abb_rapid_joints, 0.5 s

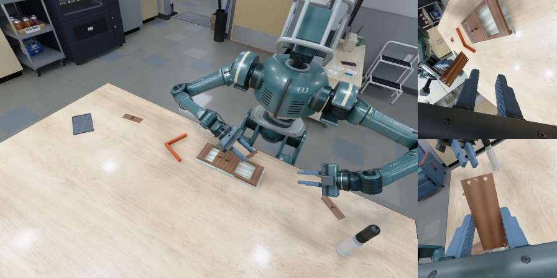R joints 46 50 -52 122 -74 47 -27, 376 -24 953, 1 92 -40, 97 -11 -21, 38. L joints 83 82 -92 119 -40 54 -24, 363 191 949, 1 -85 -53, 63 42 -65, 24. Torso joints 331. Base. Camera 978 73 1612, -64 -29 -71, -49 87 9
T_ROB_R: MoveAbsJ [45.9,50.5,-52.4,122.0,-74.3,47.2,-27.3], vmax, fine, tool0;
T_ROB_R: g_MoveTo 37.5;
T_ROB_L: MoveAbsJ [83.0,81.8,-91.7,119.0,-39.7,54.2,-23.7], vmax, fine, tool0;
T_ROB_L: g_MoveTo 24.5;
Set_torso [330.8];
Set_base [0.0,0.0,0.0];

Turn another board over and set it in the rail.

T_ROB_R: MoveAbsJ [55.2,48.0,-60.7,127.1,-93.6,60.5,-36.7], vmax, fine, tool0;
T_ROB_R: g_MoveTo 33.7;
T_ROB_L: MoveAbsJ [83.5,91.2,-91.6,126.4,-69.4,67.7,-9.8], vmax, fine, tool0;
Set_base [0.0,-0.1,0.0];
